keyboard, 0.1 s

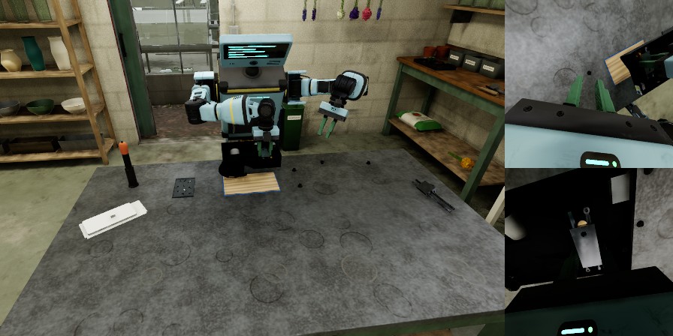R 54 653 1145, -2 100 -3, 99 2 15, 37. L 300 544 1118, -33 91 -25, -84 -17 51, 24. Base. Camera 1593, 0 54 84, 100 0 0

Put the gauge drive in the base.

R> x36
